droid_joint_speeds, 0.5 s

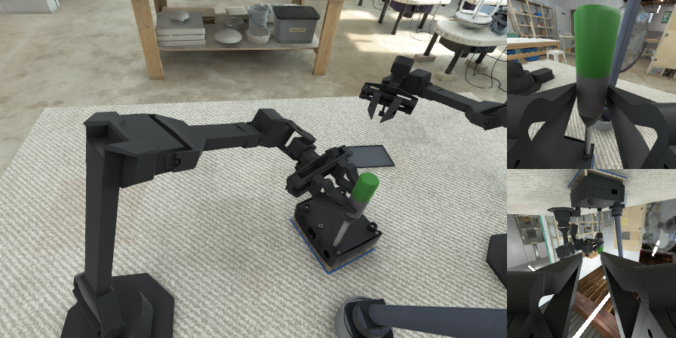R joints 17 53 48 77 122 73, 450 -177 183, -77 64 -9, -64 -77 0, 22. L joints 53 21 94 80 93 63, 147 22 227, -86 -49 -14, -50 87 0, 32. Camera -121 261 625, 67 -13 -73, -14 -99 5

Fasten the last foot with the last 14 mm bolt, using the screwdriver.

[0.00, 0.00, 0.00, 0.00, 0.00, 0.00, 0.67, 0.00, 0.01, -0.02, 0.00, 0.00, 0.02, 0.58]
